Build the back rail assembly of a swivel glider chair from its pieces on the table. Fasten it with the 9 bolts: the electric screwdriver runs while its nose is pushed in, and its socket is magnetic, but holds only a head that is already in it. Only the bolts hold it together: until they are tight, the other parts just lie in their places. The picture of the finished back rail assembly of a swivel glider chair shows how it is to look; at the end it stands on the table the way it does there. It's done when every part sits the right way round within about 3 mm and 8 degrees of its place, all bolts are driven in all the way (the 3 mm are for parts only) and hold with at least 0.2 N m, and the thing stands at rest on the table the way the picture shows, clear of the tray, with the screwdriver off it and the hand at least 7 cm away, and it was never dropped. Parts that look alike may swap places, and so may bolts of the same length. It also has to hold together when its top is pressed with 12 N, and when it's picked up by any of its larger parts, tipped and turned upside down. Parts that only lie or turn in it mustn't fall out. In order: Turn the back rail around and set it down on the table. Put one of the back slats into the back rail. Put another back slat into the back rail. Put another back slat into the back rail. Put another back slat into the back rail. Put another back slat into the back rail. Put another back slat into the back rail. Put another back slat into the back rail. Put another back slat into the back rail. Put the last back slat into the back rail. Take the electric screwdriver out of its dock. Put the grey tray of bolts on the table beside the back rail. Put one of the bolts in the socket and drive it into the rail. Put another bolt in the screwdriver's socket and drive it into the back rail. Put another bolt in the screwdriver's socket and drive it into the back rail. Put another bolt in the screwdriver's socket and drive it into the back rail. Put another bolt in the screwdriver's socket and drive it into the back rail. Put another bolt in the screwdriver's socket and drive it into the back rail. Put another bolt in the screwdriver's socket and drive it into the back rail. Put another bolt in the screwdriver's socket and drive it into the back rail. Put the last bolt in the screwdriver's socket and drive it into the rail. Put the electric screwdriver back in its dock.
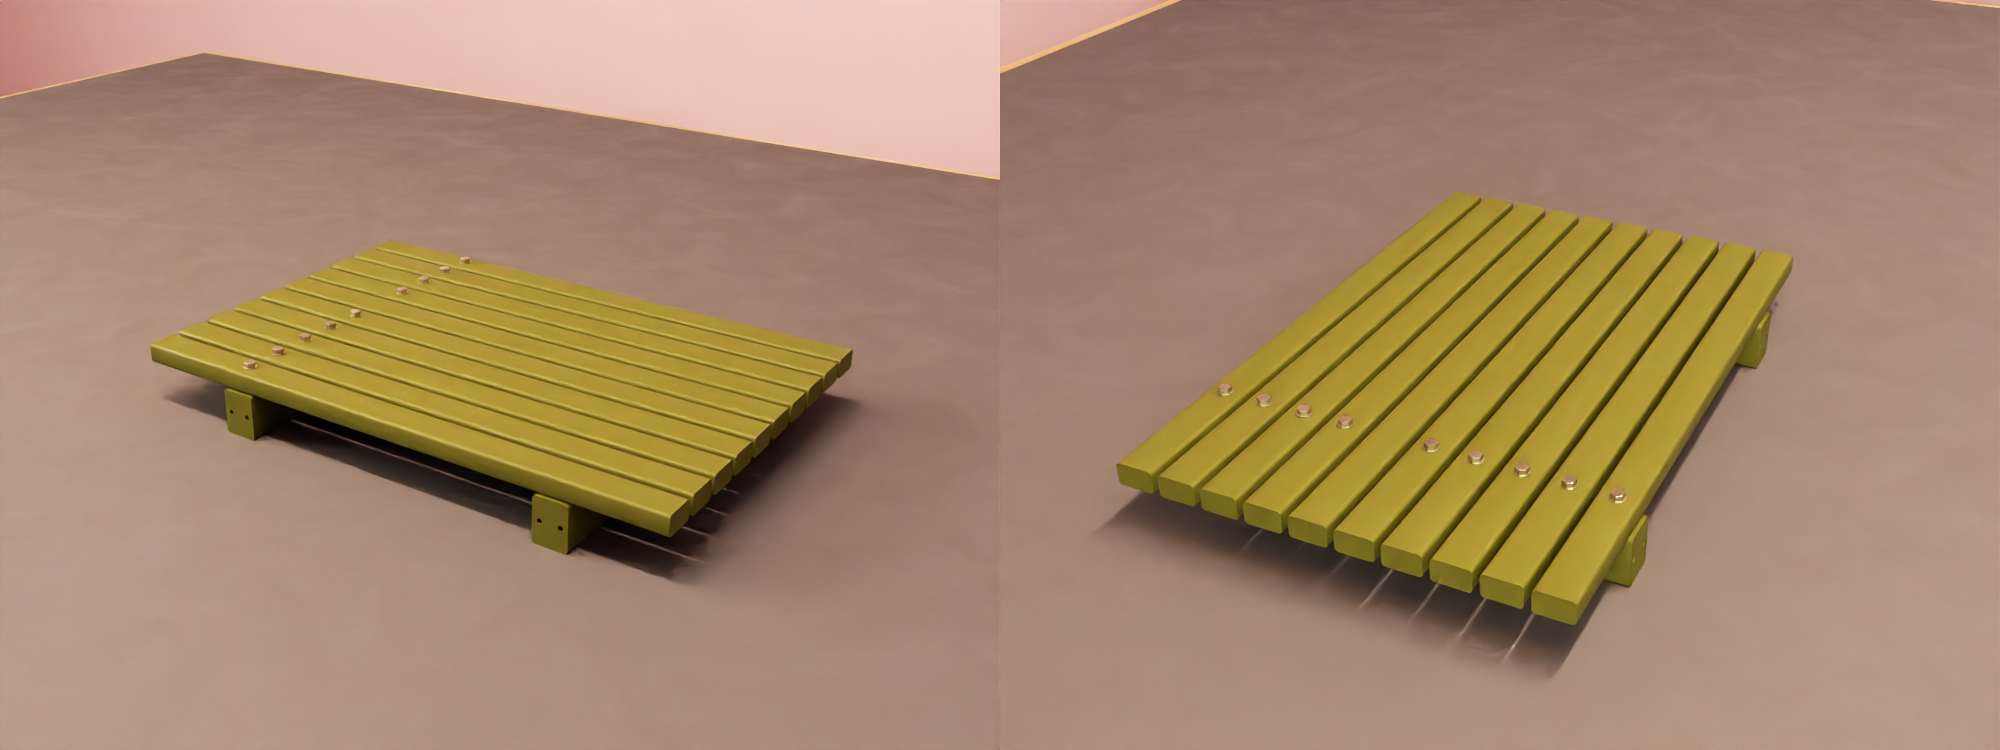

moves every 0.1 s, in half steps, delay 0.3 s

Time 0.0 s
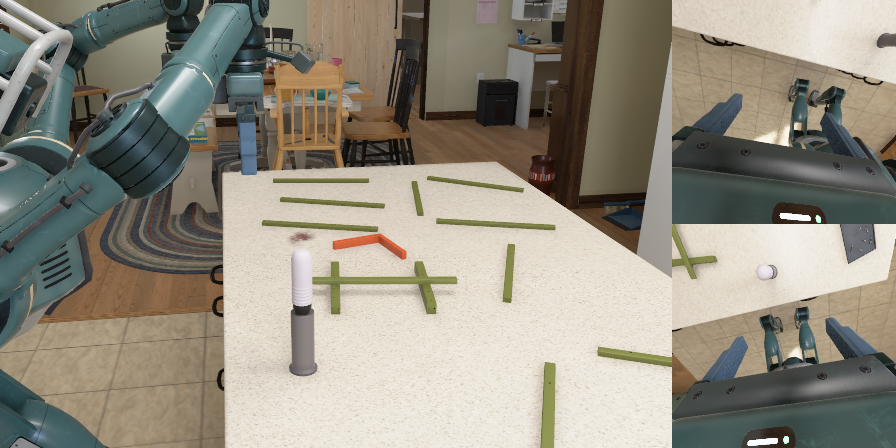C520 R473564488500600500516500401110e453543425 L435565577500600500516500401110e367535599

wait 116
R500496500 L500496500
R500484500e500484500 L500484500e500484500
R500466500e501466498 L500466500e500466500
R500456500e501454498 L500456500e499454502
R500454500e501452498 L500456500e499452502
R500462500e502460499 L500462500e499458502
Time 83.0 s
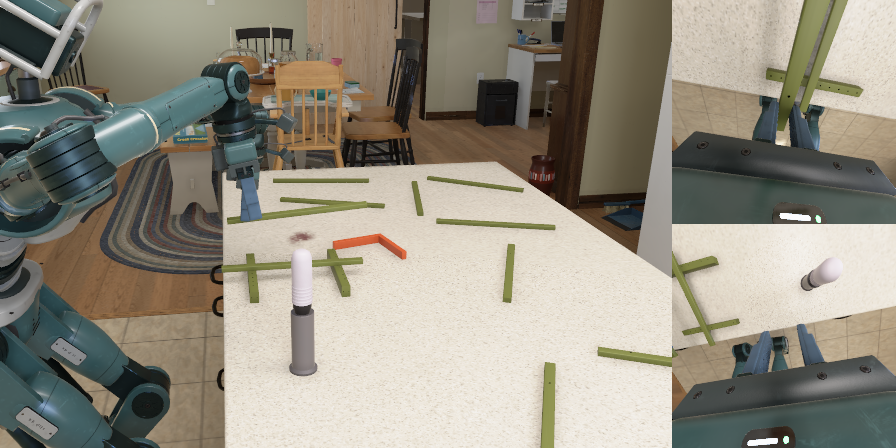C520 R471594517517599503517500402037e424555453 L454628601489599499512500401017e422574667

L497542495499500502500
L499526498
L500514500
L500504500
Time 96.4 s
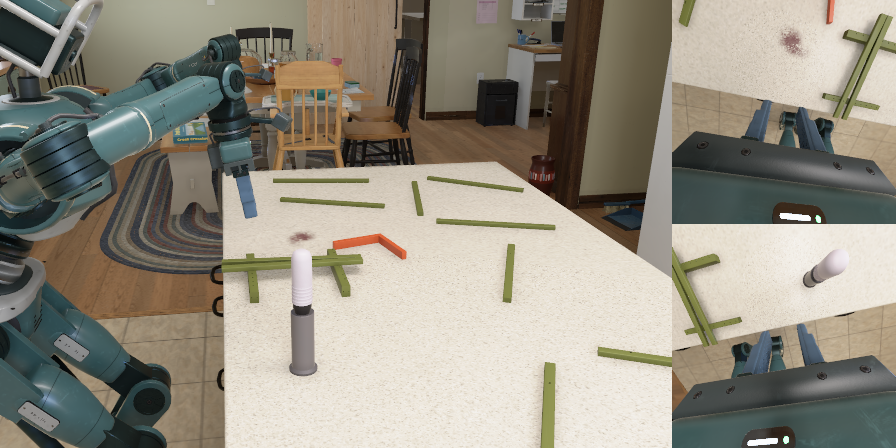C520 R469594520517599503516500401037e420555456 L450594651517599503515500401036e390567698

B496532482
B496534481
B496535480
B496537479
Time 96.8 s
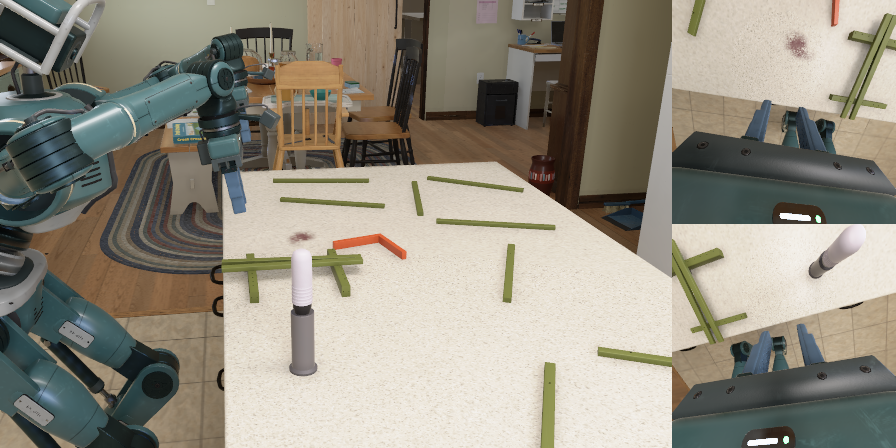C520 R464594526517599502511500401037e412555465 L451594658517599502510500401036e393567707

B496537479
B496537479
B496536480
B496535480
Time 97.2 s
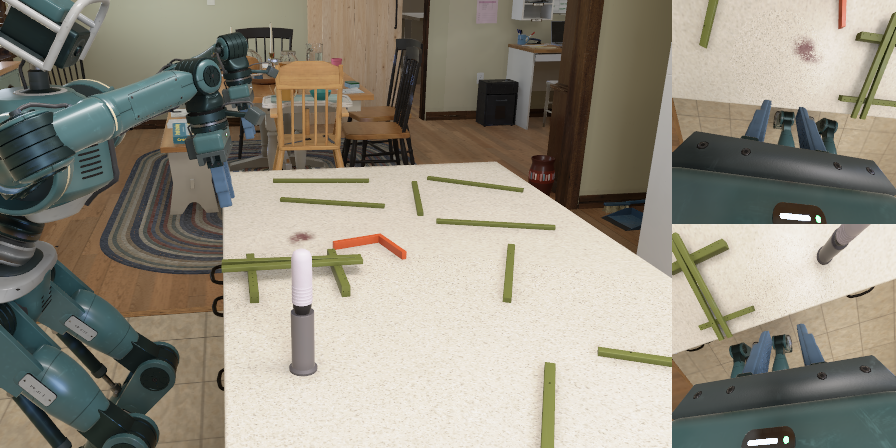C520 R457594534517599501505500400037e401555477 L452594667517599501504500400036e398567720

B496533481
B497531483
B497529484
B497526486
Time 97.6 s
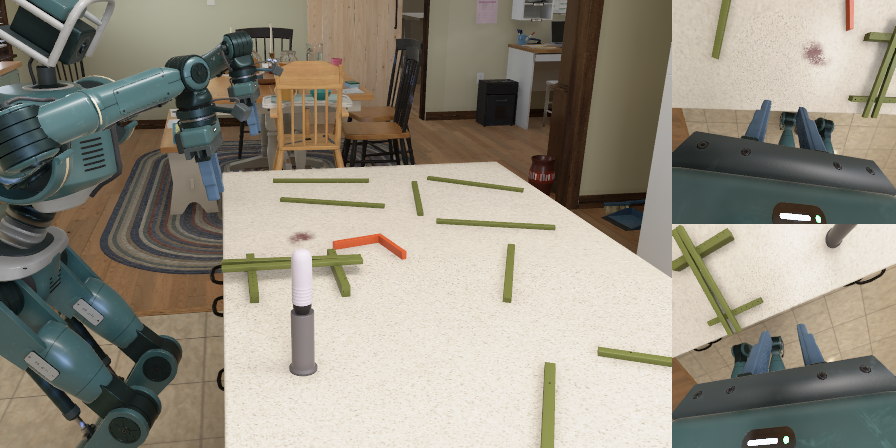C520 R450594544517599500498500400037e391555490 L454594676517599500498500400036e403567733

B497522487
B498518490
B498514492
B499510494
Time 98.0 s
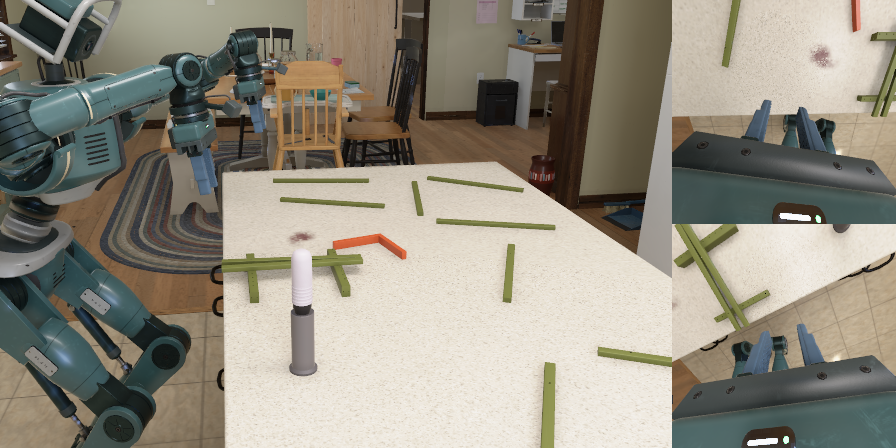C520 R446594552517599499493500400037e384555501 L456594684517599499493500400036e408567743

B499505497
hold
hold
hold
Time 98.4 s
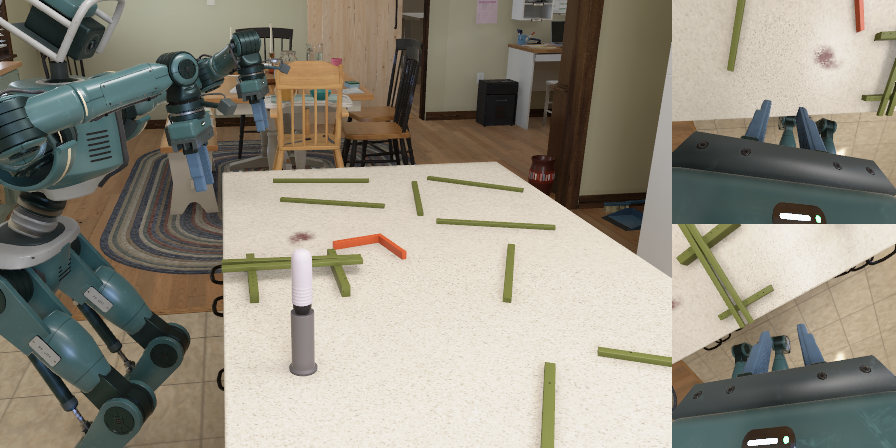C520 R443594556517599498491500400037e381555506 L457594688517599498490500401036e411567747

hold
hold
hold
hold
hold
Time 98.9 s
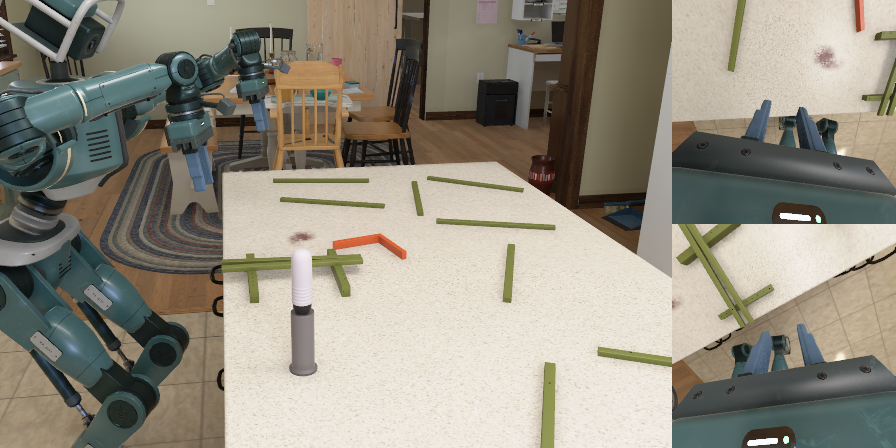C520 R443594556517599498491500400037e380555507 L457594688517599498490500401036e411567748

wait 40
L500504508498492499500
L501510521498480501500
L504518538495464503500
L507526553493450504500
L505530561491440504500
L504532563491436504500
